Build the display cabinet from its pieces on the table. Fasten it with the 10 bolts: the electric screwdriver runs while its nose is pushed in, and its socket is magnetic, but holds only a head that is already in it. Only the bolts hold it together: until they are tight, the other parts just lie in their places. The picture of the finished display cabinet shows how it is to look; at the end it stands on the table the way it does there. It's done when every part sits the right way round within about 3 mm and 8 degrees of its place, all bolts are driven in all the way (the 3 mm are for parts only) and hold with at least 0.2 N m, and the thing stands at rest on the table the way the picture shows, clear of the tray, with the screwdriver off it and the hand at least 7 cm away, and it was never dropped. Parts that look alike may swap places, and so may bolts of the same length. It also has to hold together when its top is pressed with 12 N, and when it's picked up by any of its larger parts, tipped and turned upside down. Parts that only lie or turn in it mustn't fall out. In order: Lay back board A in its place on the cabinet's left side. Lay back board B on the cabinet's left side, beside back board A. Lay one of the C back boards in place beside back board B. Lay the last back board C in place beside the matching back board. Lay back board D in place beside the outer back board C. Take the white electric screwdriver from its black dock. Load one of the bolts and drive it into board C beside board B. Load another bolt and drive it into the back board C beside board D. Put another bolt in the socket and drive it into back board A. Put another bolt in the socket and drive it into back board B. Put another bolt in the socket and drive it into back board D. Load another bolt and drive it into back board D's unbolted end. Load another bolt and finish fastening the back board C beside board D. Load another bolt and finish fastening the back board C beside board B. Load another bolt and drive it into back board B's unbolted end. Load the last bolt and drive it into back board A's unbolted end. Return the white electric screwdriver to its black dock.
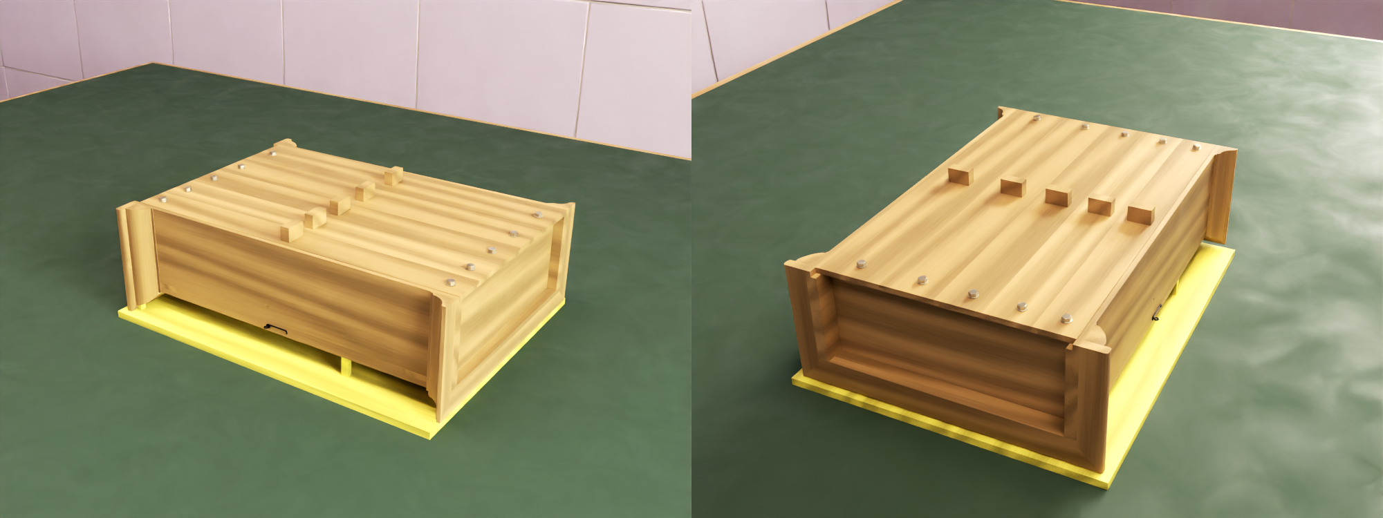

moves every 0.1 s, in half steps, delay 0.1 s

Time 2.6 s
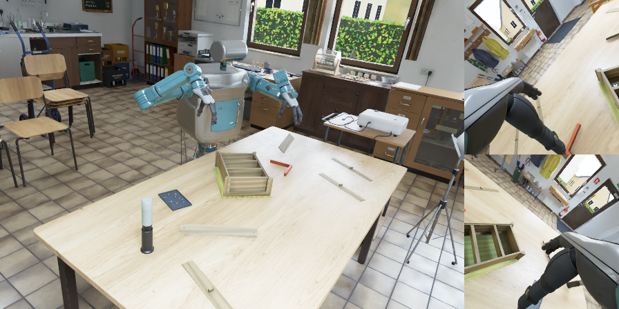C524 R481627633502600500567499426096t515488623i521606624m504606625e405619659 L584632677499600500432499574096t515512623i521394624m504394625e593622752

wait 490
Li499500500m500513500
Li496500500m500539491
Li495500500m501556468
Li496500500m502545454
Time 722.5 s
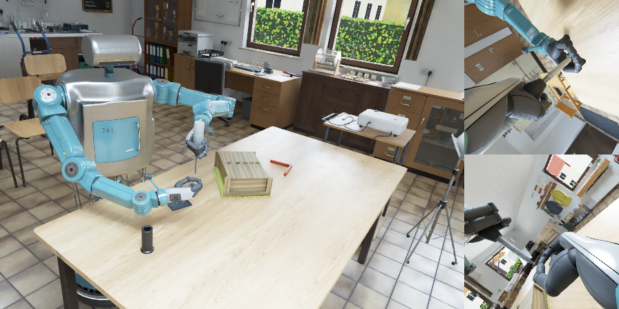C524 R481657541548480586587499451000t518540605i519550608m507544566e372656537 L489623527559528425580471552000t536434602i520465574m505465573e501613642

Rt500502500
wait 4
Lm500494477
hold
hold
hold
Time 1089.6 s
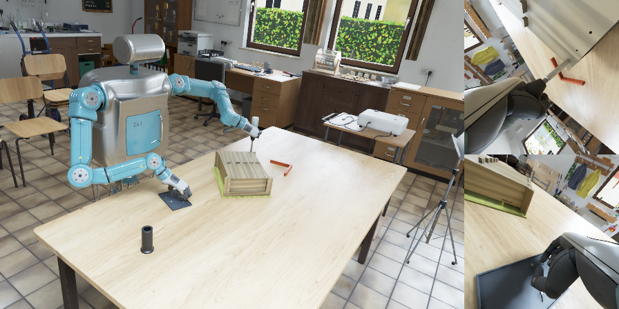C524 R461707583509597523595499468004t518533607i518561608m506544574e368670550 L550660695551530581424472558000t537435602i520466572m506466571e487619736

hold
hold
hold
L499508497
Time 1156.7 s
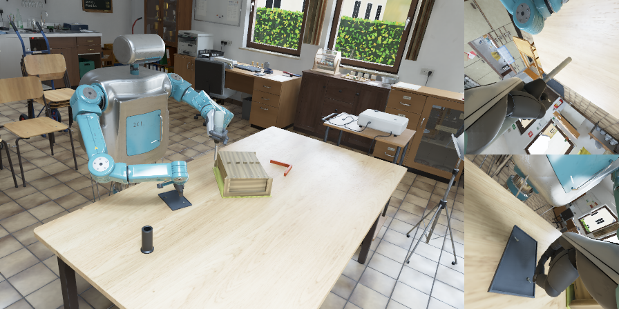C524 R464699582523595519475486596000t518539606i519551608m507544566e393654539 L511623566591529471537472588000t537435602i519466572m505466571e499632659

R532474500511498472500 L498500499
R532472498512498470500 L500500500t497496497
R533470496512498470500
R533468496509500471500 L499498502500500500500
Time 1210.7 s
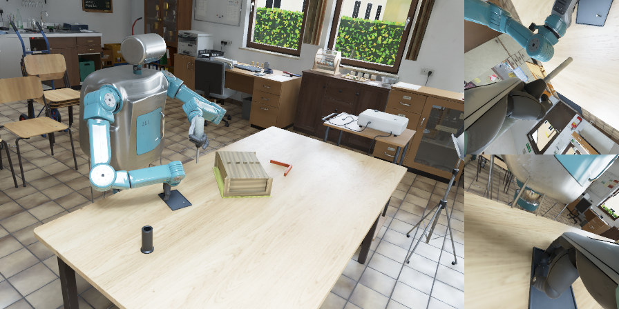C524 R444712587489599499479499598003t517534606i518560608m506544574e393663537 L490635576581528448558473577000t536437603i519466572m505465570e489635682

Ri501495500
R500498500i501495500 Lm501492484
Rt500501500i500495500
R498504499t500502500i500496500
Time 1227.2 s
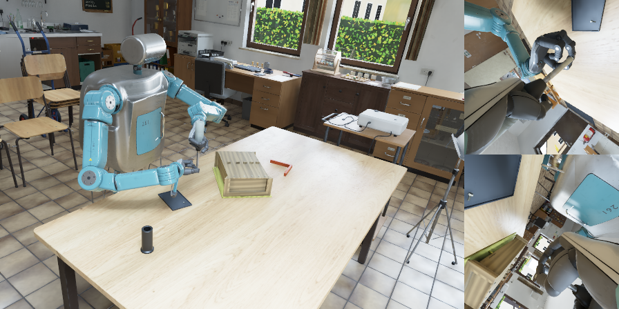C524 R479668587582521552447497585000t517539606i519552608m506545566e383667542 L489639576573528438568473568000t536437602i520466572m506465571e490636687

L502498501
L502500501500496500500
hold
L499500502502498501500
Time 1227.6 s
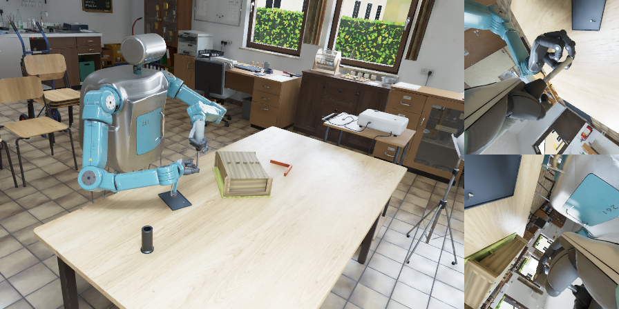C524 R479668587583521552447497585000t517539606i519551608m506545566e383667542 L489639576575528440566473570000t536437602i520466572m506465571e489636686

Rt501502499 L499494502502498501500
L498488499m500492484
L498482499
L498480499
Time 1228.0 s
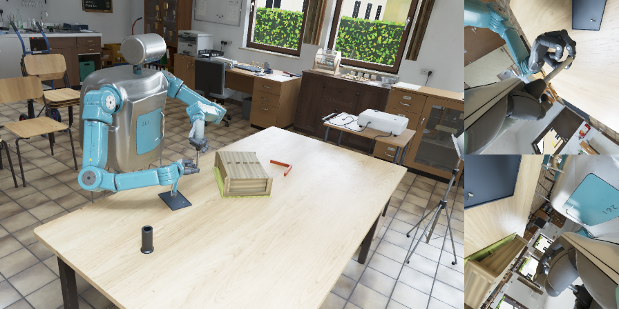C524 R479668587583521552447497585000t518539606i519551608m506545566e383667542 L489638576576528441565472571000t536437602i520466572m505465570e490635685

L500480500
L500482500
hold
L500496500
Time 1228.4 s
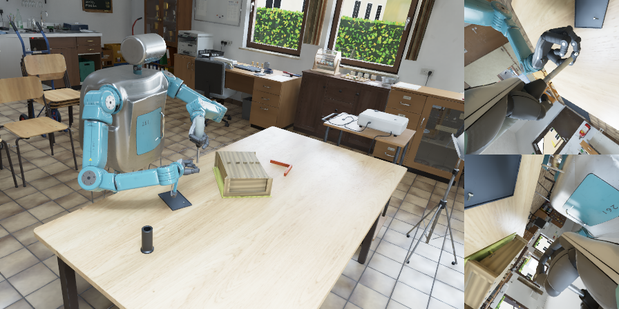C524 R479668587583521552447497585000t518539606i519551608m506545566e383667542 L490634576576528441565472571000t536437602i520466572m505465570e490633685

Li501490485
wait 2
Lt498497499
hold
Lt498496499m501492484
hold
Lt497495498i502490484
hold
Lt497495497
Lt497494497
Lt497494496
hold
Lt497494496i503490484
Lt497494496
Lt498495497
Lt499498499m501492484
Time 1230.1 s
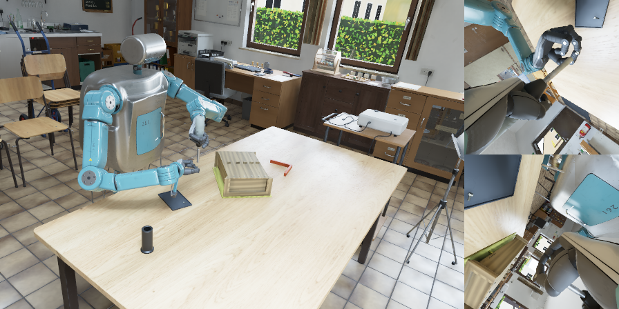C524 R479668587583521552447497585000t518539606i519551608m506545566e383667542 L490634576576528441565472571000t536437603i520466572m506465570e490633685

hold
Lt499499499
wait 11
Li502490485
hold
hold
hold
hold
Li501490485
hold
hold
Lt498497499
hold
Lt497496499
hold
L498502499499502502500
L496512499499510502500t497495498
L495520496501516503500
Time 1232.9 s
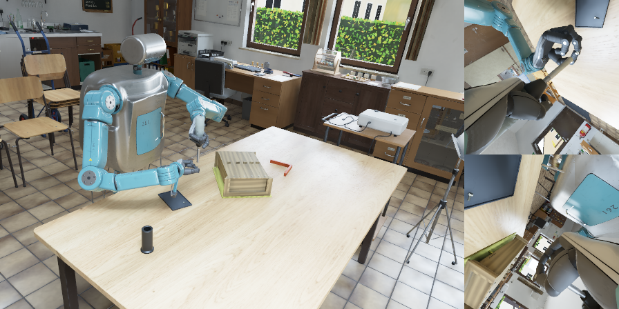C524 R479668587583521552447497585000t518539606i519551608m506545566e383667542 L489635576575528440566473570000t535437603i519465572m506465571e490634686

L497518497502512501500t497494497i502490484
L499514497
L498510499t497494496
L499504502501496503500i503490484
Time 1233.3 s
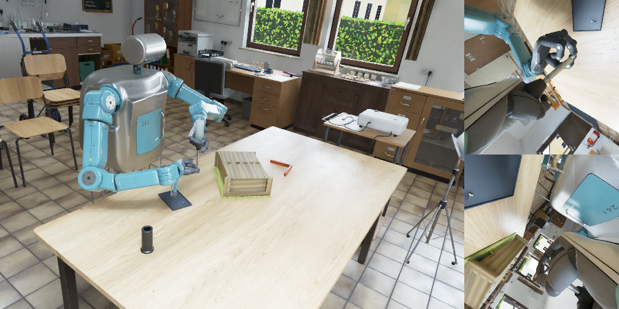C524 R479668587583521552447497585000t518539606i519551608m506545566e383667542 L489639575570528435571473565000t535436603i519465572m506465571e490634687

L499502502t497494496
L497500501500496500500t498495497
Rt500502499 L500500500500496500500t499498499
hold
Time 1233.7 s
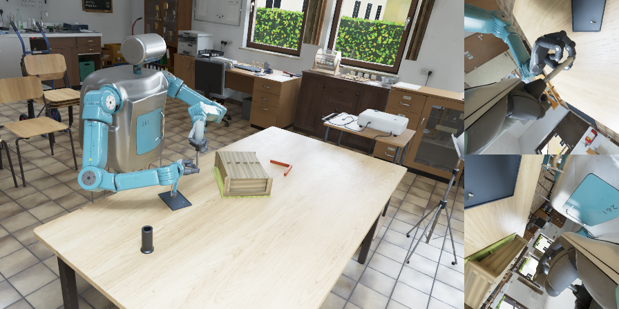C524 R479668587582521552447497585000t518539606i519551608m506545566e383667542 L489639575572528437569473567000t535436602i519465572m506465570e490636687

R500498500 L500500500501496503500t499498499
hold
L499498502500496500500
L499496502
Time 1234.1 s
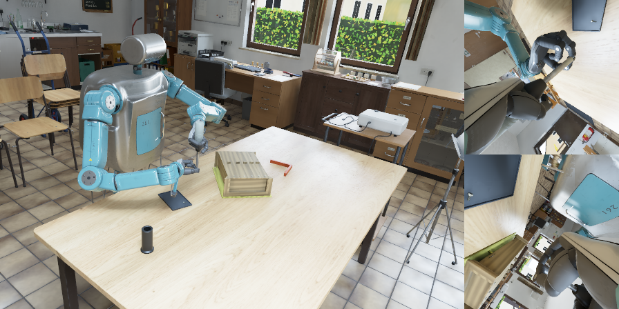C524 R479668587583521552447497585000t518539606i519551608m506545566e383667542 L489640575574528438568473568000t536437603i520466572m506465570e489636686

L499494502501498503500
L500488500
L498480499
L498476499
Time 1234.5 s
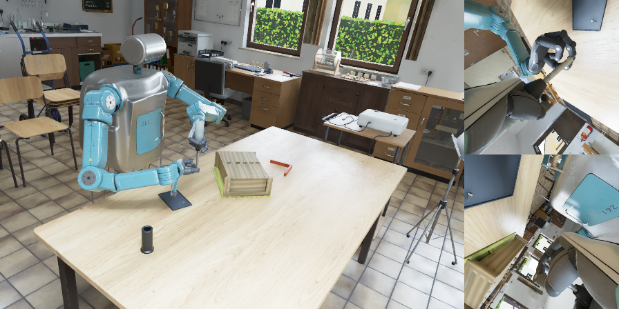C524 R479668587583521552447497585000t517539606i519552608m506545566e383667542 L489638575574528439567473569000t536437603i520466572m506465571e490635686

Ri500498499 L498478499
R500502500 L498484499
hold
L500496500m500492484
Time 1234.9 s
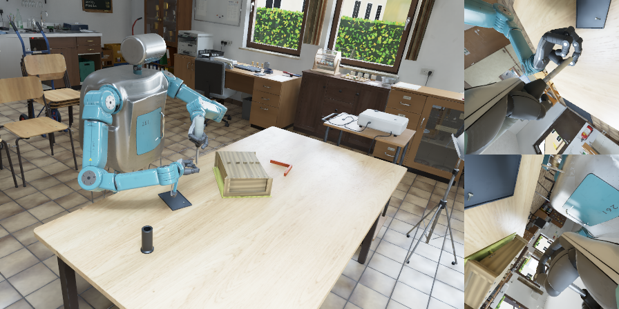C524 R479668587583521552447497585000t517540606i519550607m506545566e383667542 L489634575574528439567473569000t536437603i520466572m506465571e490633685

Li502490484
hold
hold
hold
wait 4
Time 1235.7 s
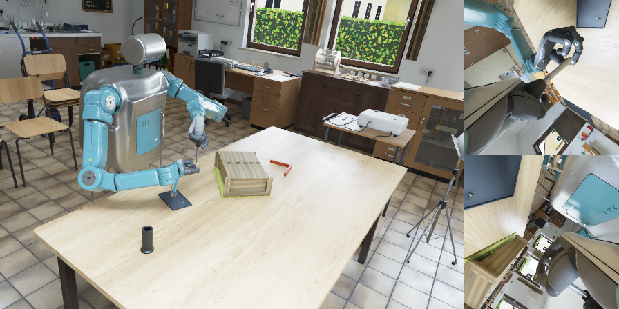C524 R479668587583521552447497585000t517540606i519550607m506545566e383667542 L489634575574528439567473569000t536437603i520466572m505465570e490633685

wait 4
Li501490484
Lm501492484
hold
hold
Lt498497498
Lt497496498
hold
Li502490484
Lt497495498
Lt497495497
hold
Lt497494497
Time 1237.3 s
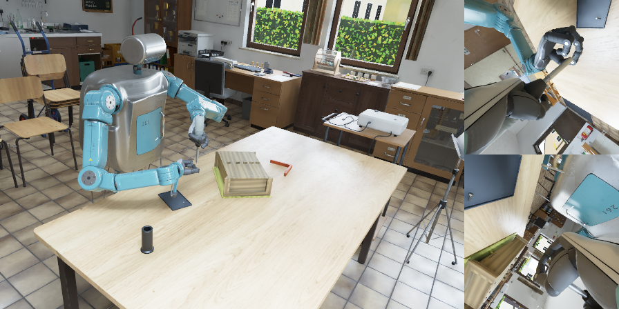C524 R479668587583521552447497585000t517540606i519550607m506545566e383667542 L489634575574528439567473569000t535436603i519465572m505465570e490633685

Lt497494497
Li503490484
hold
Lt498496497
Lt499498499
hold
Lt499498499
hold
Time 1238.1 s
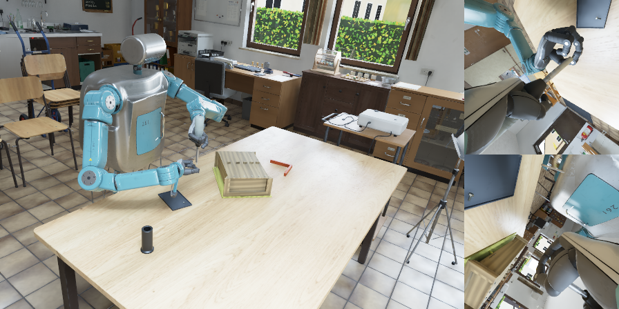C524 R479668587583521552447497585000t517540606i519550607m506545566e383667542 L489634575574528439567473569000t536437603i520466572m506465570e490633685

hold
hold
hold
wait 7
Li502490485
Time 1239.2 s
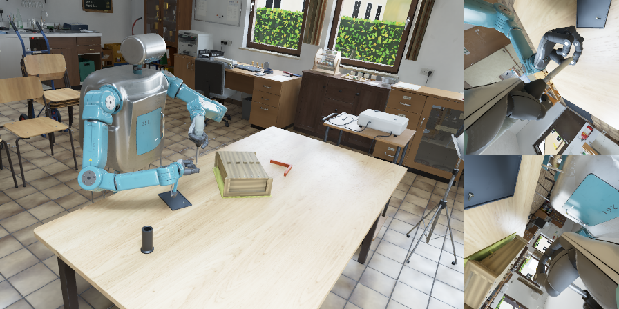C524 R479668587583521552447497585000t517540606i519550607m506545566e383667542 L489634575574528439567473569000t536437603i520466572m506465570e490633685

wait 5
L499500502
R488500492t500501500i500501500m500499502 L509504518502498501500
R472502482t500497500i499505500m500501503 L519508538504492501500
R459508476492500510500t500494501i499509501m500499507 L533510561506488500500i501490484
R456514473484498522500i499508501 L541510581508486501500
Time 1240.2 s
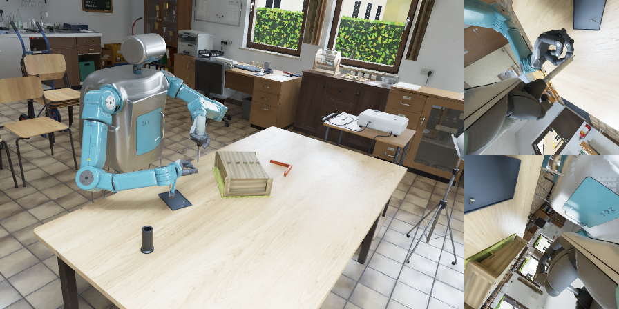C524 R475669584582522552447497585000t517539606i519553607m506544568e378666540 L492635581577529443564472571000t536437603i520466572m506465570e491633691

R470522482479498533500 L546512591510484503500
R490526492472498539500m500500502 L548516592510482503500
R500528500469498543500 L548518592510482501500t498497498
R501530503469500544500 L547518589510484501500t497496498
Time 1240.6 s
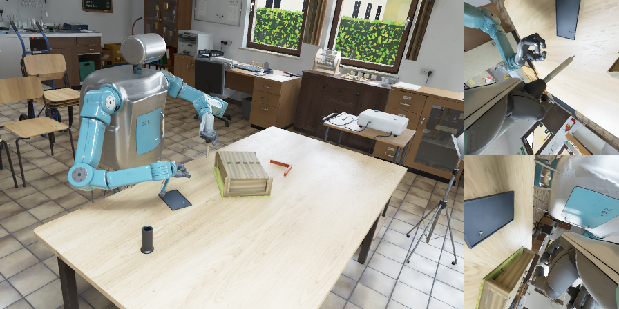C524 R470675581572551547446499584002t517534607i518560608m506543574e382660532 L502639601583532454556467577000t536437603i519466572m506465570e490632709

R501530503469500544500 L543516588510484503500
R503528503469498543500 L543514586510484503500t497495498
R505528504469498543500 L545512588510482503500
R504530506469500543500 L546514591510482503500i502490485
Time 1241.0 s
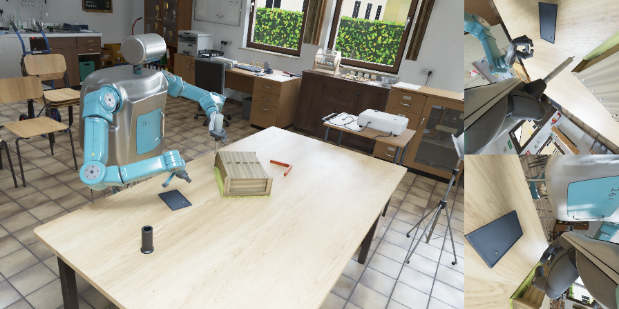C524 R469683581550580532446500584003t517534607i518560608m506543574e396656531 L512642620587536466547463580000t535436603i519465572m505465570e486628726

R504530506467500542500 L546516591510484503500t497495497
R504532506467500542500 L548516590508484502500
R506534506469500543500 L550516590507482504500t497494497
R506536508469500543500 L548516592509482505500t497494497i503490484
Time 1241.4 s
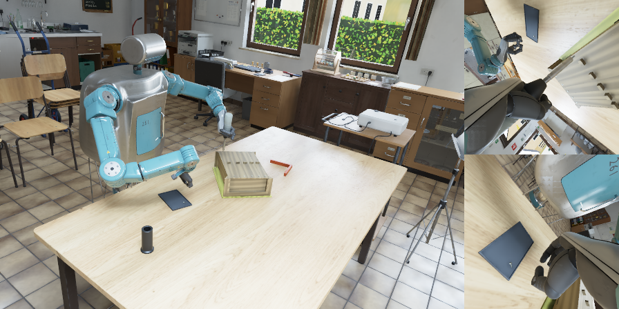C524 R469691581521597511445502584003t517534607i518560608m506543574e412653536 L523646641590538479537459583000t535436603i519465572m505465570e479623741

R506536508467498542500e575478541 L548516592510484503500
R504536508467498542500e575466540 L548514590509484505500t498495497
R503538503472500533500e560468535 L541518574507486504500t499498498
R502542501480500521500 L528526556505490504500t499498499
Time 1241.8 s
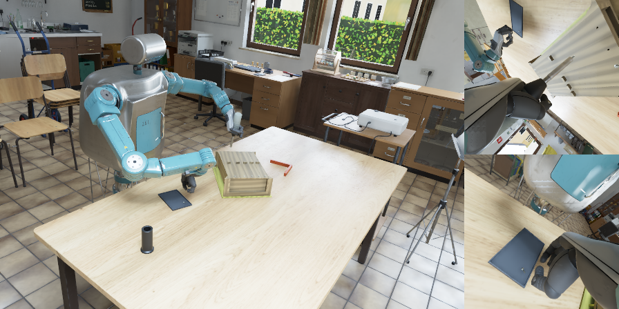C524 R469699582489599488443504582003t517534607i518560608m506543574e427647544 L534650661591541493527454585000t535436603i519465572m505465570e472618750

R500538500490500511500 L515532532503494503500t499498499
R499530502 L504532512502496501500
R500518500 L499522502
R498508499
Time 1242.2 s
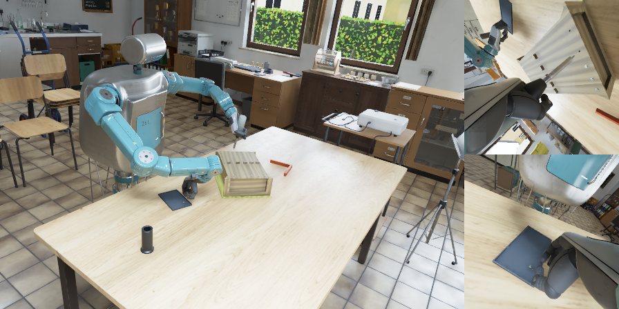C524 R469706581482596481443505582003t517534607i518560608m506543574e429648549 L537657667591542497524452585000t536437603i520465572m506465570e470619751

L498498499499500502500t498498499
hold
hold
hold
hold
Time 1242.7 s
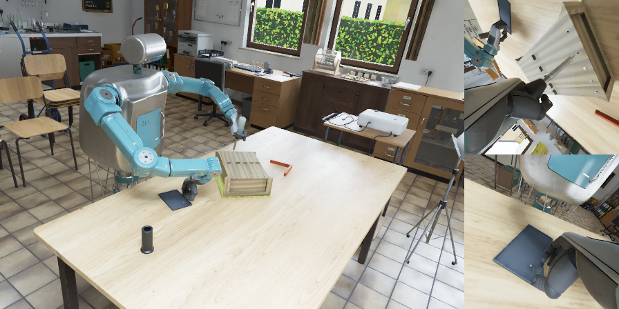C524 R469707581482597481443505582003t517534607i518560608m506543574e429648548 L537657667591542497524453585000t536437603i520465572m506465570e470619752

hold
hold
hold
hold
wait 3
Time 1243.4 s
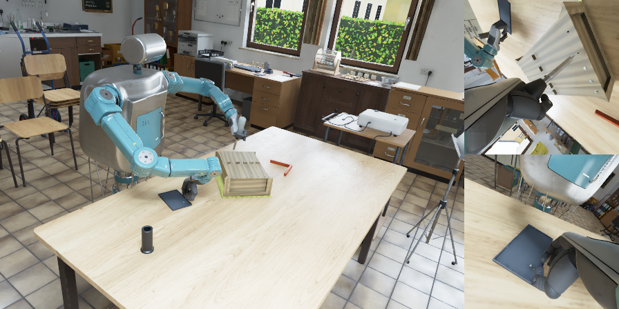C524 R469707581482597481443505582003t517534607i518560608m506543574e429648548 L537657667591542497524453585000t536437603i520465572m506465570e470619752

Li502490484
hold
hold
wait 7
Li501490484m500492485
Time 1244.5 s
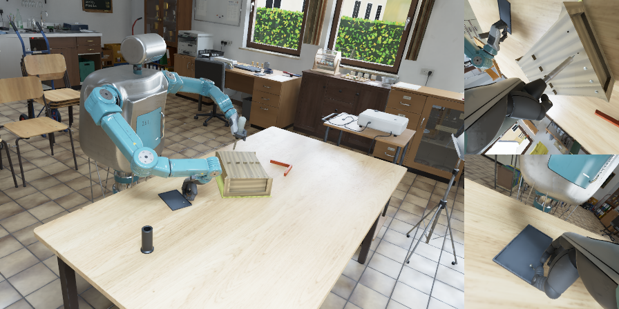C524 R469707581482597481443505582003t517534607i518560608m506543574e429648548 L537657667591542497524453585000t536437603i520465572m506465570e470619752

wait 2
Lt498497499
Lt498496498
hold
L498500499
L497506501t497495498i502490484
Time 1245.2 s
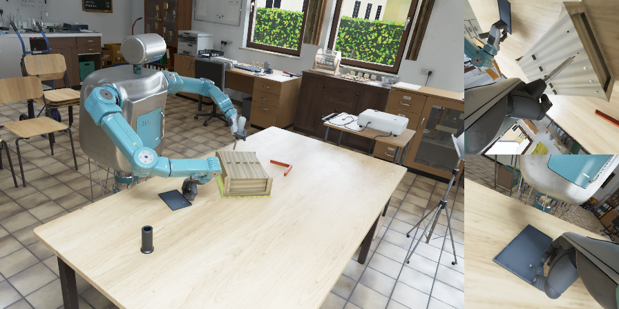C524 R469707581482597481443505582003t517534607i518560608m506543574e429648548 L537657667591542497524453585000t536437603i519465572m505465570e470619752

L499512504t497495497
L498512506
L499508504t497495497
Lt497495497i503490484
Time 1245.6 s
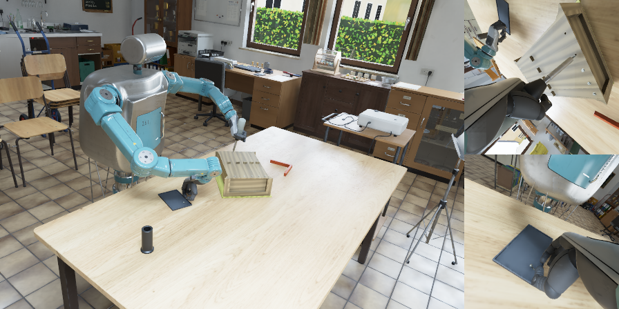C524 R469707581482597481443505582003t517534607i518560608m506543574e429648548 L536660667591542497524453585000t535436602i519465572m505465570e469619752

L500502500t497494497m501492484
L500502500t498495497
L499504502t499498499
hold
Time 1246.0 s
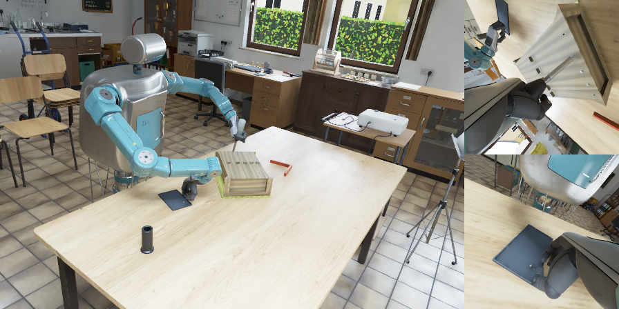C524 R469707581482597481443505582003t517534607i518560608m506543574e429648548 L536660668591542497524453585000t535436602i519465572m505465570e469619752

L500498500
Lt499498499
hold
L498498499
